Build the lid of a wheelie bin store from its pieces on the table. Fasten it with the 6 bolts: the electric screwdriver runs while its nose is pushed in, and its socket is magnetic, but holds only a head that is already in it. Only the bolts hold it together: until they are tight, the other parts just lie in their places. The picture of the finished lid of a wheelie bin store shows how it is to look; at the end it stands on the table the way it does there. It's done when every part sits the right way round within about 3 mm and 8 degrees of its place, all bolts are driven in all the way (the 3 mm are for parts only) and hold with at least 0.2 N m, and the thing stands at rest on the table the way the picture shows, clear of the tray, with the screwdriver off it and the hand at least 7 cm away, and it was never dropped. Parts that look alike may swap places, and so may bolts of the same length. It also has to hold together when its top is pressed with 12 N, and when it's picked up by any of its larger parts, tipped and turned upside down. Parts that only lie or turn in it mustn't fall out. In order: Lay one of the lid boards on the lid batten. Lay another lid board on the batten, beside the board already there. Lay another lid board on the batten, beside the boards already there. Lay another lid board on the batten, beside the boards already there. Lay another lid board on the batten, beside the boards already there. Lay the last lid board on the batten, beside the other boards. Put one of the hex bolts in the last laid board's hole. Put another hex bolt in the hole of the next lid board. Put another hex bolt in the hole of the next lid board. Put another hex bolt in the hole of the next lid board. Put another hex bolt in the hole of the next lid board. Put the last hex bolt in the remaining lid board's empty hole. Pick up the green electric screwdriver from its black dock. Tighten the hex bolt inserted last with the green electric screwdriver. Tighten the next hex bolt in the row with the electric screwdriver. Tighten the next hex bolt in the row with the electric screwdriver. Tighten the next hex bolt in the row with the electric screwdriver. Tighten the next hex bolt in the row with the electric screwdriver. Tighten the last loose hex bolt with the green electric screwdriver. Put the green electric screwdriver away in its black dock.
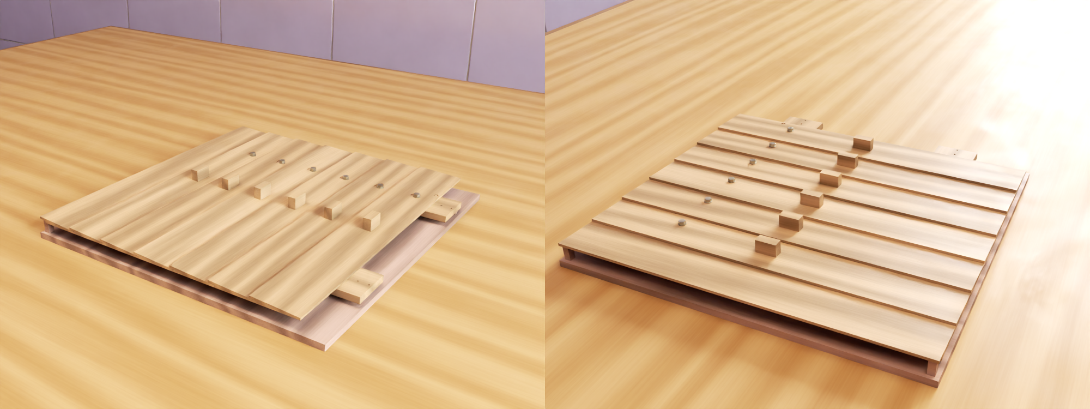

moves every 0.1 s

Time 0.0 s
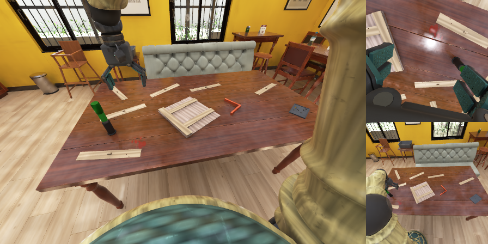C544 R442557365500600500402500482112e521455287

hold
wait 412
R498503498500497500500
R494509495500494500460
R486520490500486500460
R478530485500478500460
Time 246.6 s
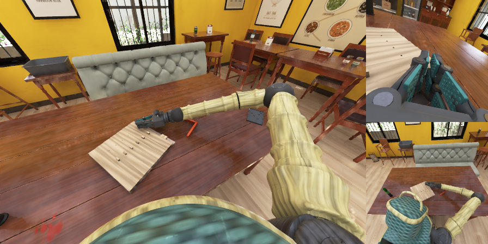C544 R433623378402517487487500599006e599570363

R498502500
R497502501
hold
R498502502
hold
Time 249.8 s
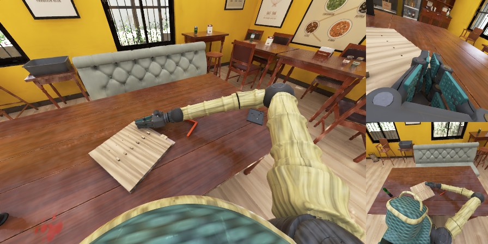C544 R433624378402517487487500599006e599570363

R498502502
R498502502
R498502503
R499502503
R499502504
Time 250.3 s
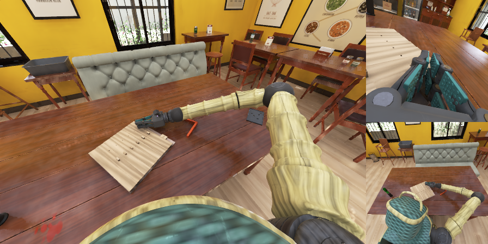C544 R433624378402517487487500599006e598569364

R499502505
R499502505
R500501504
R501500503
R501499501500499500500
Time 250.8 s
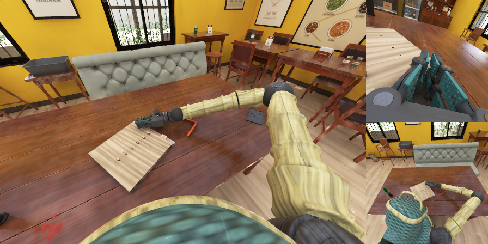C544 R433624379402517486486501599006e598569364

R501498501
R500499502501499500500
R500501501501499500500
R500502501
R500503500
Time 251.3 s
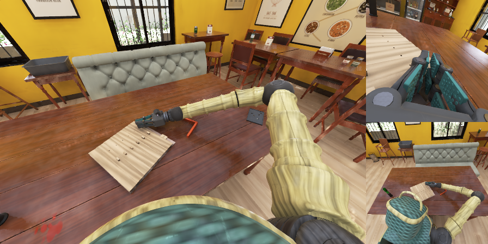C544 R433623379403517484484501599006e597567364

hold
R500502500500499499500
hold
R500503500
hold
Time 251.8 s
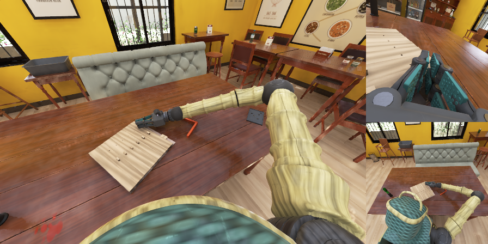C544 R433624379403517483483501599006e597566364

hold
R499502500
R499502500500500500500
hold
R499502500500500500500
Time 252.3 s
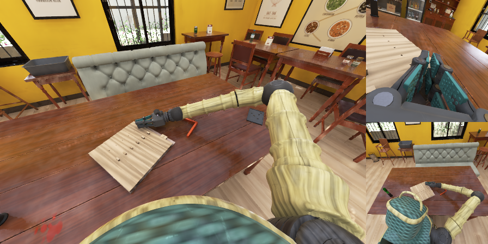C544 R433624379403516483483501599006e597567364

hold
R500501500
R500502500
R500502500500500500500
R501502501
R502502500
R503502500
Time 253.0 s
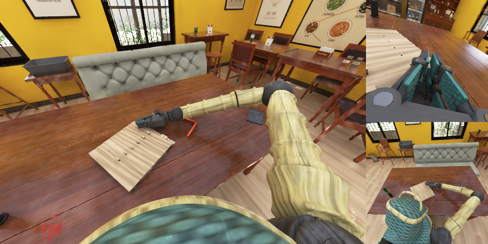C544 R433624379403515483483501598006e597568364

R504502500
R504502499
R504503499
R504503498
R504502498
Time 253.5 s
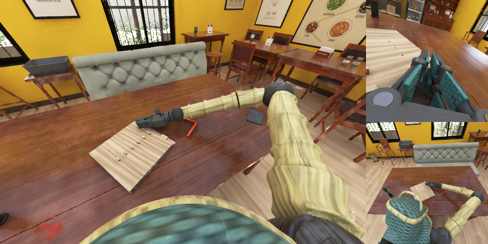C544 R434624379403515483483500599006e598568364

R503502498
R501503499
R499502500500501499500
hold
R499503501500501499500
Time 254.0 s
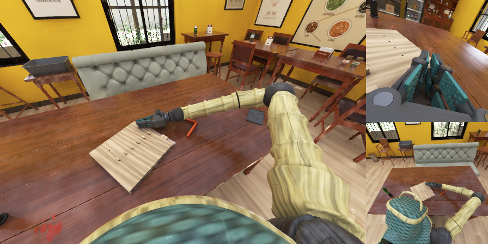C544 R434624378402515484484501599006e599569363

hold
R499502501
R499502500
R499502499
R500502498
R499502498
R499502497
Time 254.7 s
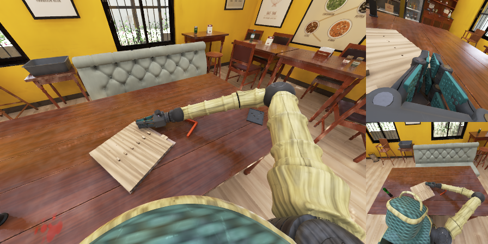C544 R434624378402516485485501599006e599569363

R498502496
R498502496
R498502496
R497502495
R496502495
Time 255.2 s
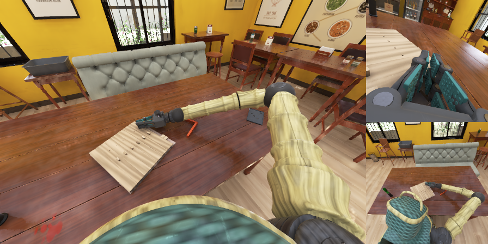C544 R434624378402516485485500599006e599569363

hold
R496502497499500500500
R497501498499501500500
R498501499
R499501500
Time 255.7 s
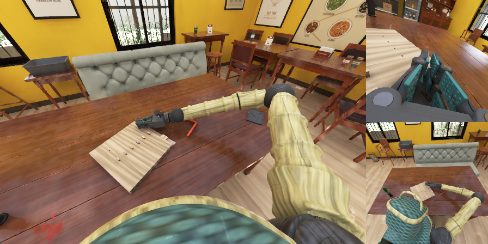C544 R434624378402516486486501599006e600570363

R499501501500501500500
R500502501
hold
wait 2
R499502500
R498502500500500499500
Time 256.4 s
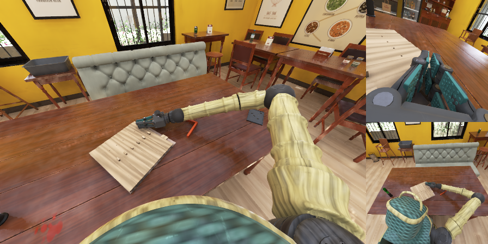C544 R434624378402515487487500599006e600571363

hold
R497502501
R496502502
R496503501
R496502501
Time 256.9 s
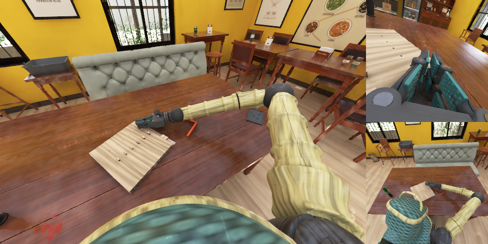C544 R433624378402516487487501599006e599570363

R496502502
R497502501500499500500
R499502500
R500502499500499500500
hold
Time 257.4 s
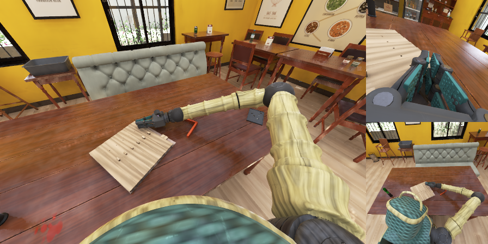C544 R433624378402516485485501599006e599569363

R500502499501499500500
hold
R500501500500500499500
hold
R500502500
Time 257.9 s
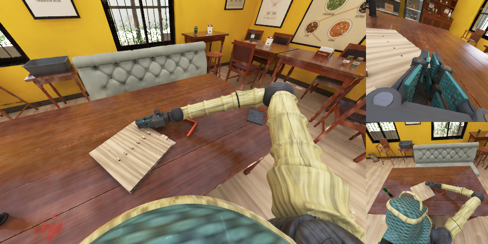C544 R433624378402516485485501599006e599569363

R500502501
R499502502
R500502503
R500502503
R500502504
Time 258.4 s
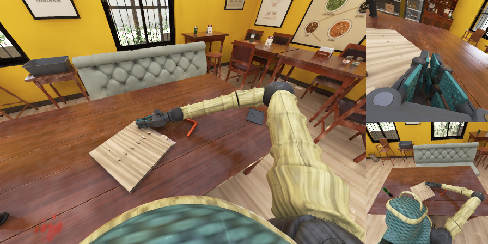C544 R433624379403516484484501599006e598568364

R500502505
R501502505
R500503502
R500503500501500500500
hold
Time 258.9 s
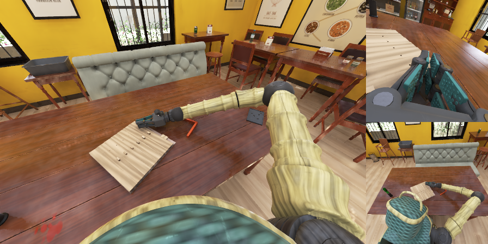C544 R433624379403516484484501599006e598568364

R500502500500499499500
R500502500500499499500
hold
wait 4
R501502501
R502502502
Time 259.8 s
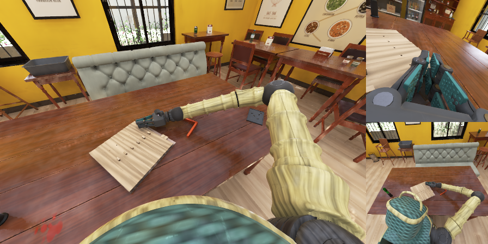C544 R434624379403516483483501599006e598567364

R503502502
R503502502
R504502503
R505502503
R505502502
R503502501
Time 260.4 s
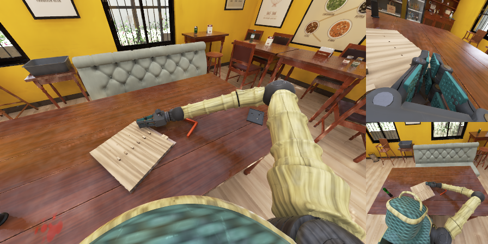C544 R435624379403515483483501599006e598567364

R501502500
R500502500
R499502500
hold
R499502499
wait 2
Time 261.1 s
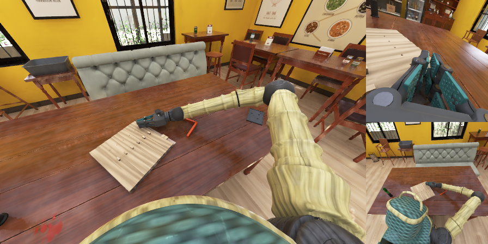C544 R434624379403516483483501599006e598567364

R500501499
hold
R500501499500499500500
hold
hold
Re475451504
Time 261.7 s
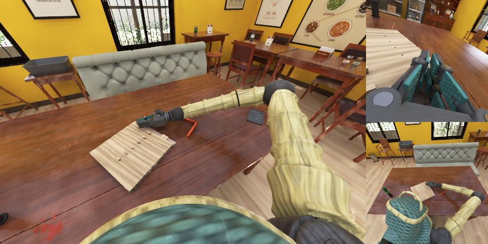C544 R434624379403515482482501598006e598567364

R500501499500500499509
hold
R500502499
hold
hold
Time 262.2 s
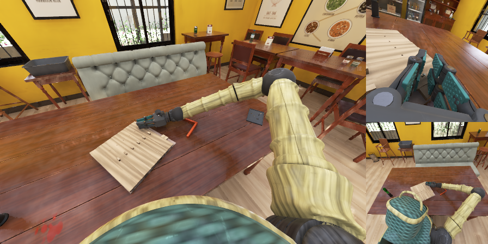C544 R434624379403516483483501598015e592555365

hold
hold
hold
hold
hold
hold
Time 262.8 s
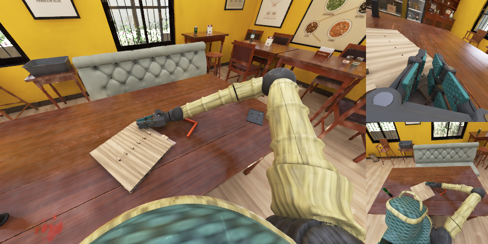C544 R434624379403516483483501598015e592555365

hold
hold
hold
hold
hold
hold
